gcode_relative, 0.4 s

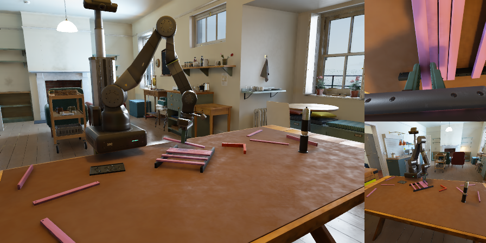R 273 289 74, -11 -9 -99, 67 -75 0, 19. Base. Camera 1356 -373 415, -84 51 -19, 52 85 -1

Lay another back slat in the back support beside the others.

G91 G1 X24.5 Y23.4 Z-16.4 A5.0 B-5.8 C0.2 S0.0
